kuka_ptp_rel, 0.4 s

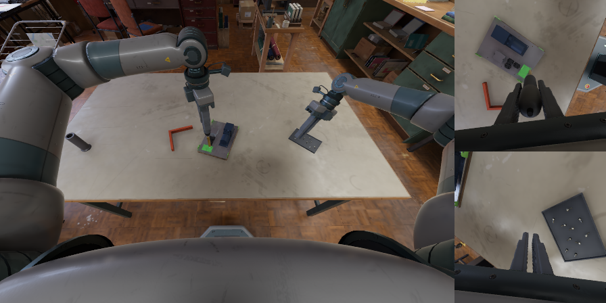R joints 78 54 -94 79 -67 80 8, 592 -356 77, -24 39 -89, 16 -89 -43, 9. L joints 90 28 -85 111 -89 95 17, 540 79 222, 0 0 -100, -92 -40 0, 34. Torso joints 699. Base. Head -1 56. Camera 127 -2 651, 55 0 -84, -1 -100 0

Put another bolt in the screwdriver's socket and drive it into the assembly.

R: PTP_REL {A1 2.27, A2 -2.48, A3 -3.50, A4 -4.54, A5 -2.58, A6 5.18, A7 12.72}
R: GRIP(9.5)
L: PTP_REL {A1 -1.59, A2 0.02, A3 -0.88, A4 -0.03, A5 -1.90, A6 -1.00, A7 -0.15}
L: GRIP(24.4)
